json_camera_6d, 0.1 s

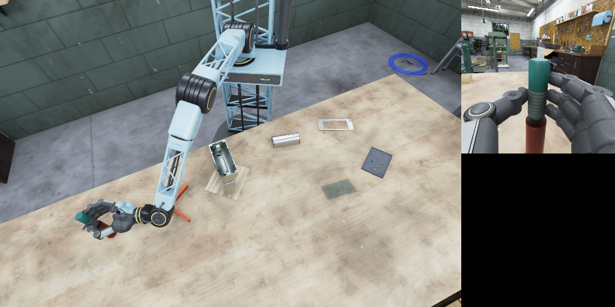R -536 258 866, -99 12 4, -7 -82 57, 25, tips 0 -26 176, 30 23 178, 0 23 178, -30 23 178. Base. Camera 970, -10 -56 -82
{"arm": {"position": [-0.536, 0.258, 0.866], "rotation": [-0.097, -0.564, -0.820, -0.075, -0.817, 0.571], "gripper": 0.025, "thumb": [0.000, -0.026, 0.176], "index": [0.030, 0.023, 0.178], "middle": [0.000, 0.023, 0.178], "ring": [-0.030, 0.023, 0.178]}, "base": [0.000, 0.000, 0.000]}

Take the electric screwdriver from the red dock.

{"arm": {"position": [-0.537, 0.252, 0.857], "rotation": [-0.097, -0.564, -0.820, -0.075, -0.817, 0.571], "gripper": 0.010, "thumb": [0.000, -0.002, 0.165], "index": [0.030, 0.009, 0.174], "middle": [0.000, 0.008, 0.173], "ring": [-0.030, 0.010, 0.173]}, "base": [0.000, 0.000, 0.000]}
